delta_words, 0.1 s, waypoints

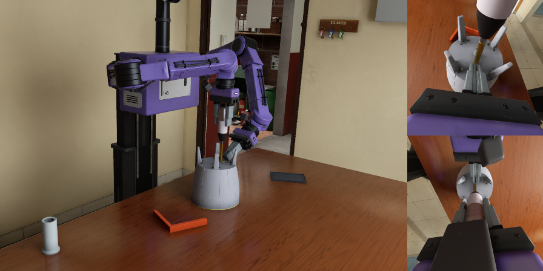R 82 325 1427, 0 100 -1, 80 0 -60, 36. L 107 459 1448, -61 57 -55, -67 0 74, 2. Base. Camera 619, 1 26 97, 100 -4 0

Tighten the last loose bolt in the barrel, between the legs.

R down 3 tipaway 0 close 10 L down 2 tipaway 0 open 4 B500500500
